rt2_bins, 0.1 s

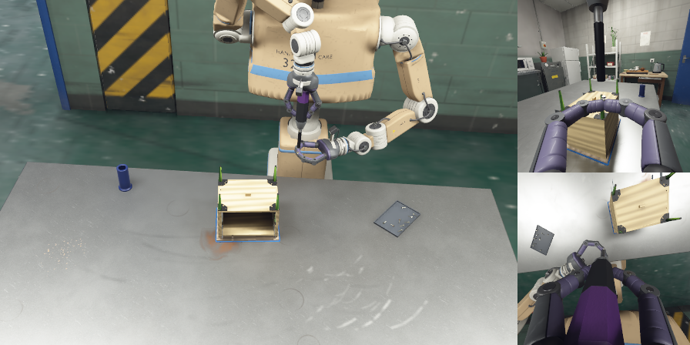R 289 -39 392, 1 2 -100, -20 -98 -2, 26, tips 0 -26 146, 0 17 146. L 289 -39 225, 42 -91 7, -91 -42 0, 0, tips 0 7 130, 0 -5 130. Base. Camera 1726 -138 1416, -75 -1 -66, -4 100 3

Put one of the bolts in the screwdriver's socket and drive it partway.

0 128 128 128 128 128 128 232 128 128 128 128 128 128 128 128 129 133 129 128 255 128 128 128 128 128 128 128 128 128
